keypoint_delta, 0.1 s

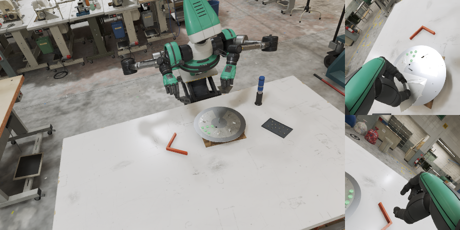R -75 794 1058, 11 91 -40, 24 -42 -88, 18, tips 15 24 124, 15 70 125, 6 43 74, -10 40 66, -21 39 60. L 207 839 1167, 1 100 1, 51 -1 86, 7, tips 15 -29 124, 16 -57 126, 7 -45 63, -10 -43 56, -22 -42 51. Base. Camera 1064, -8 66 75, 99 13 0

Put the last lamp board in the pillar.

R500499500502498496500502504t500501500i500499500m500501500r500500500l500500500 L485551493496500491502499503t501488497i501511496m500500500r499500500l501501500 B500500500
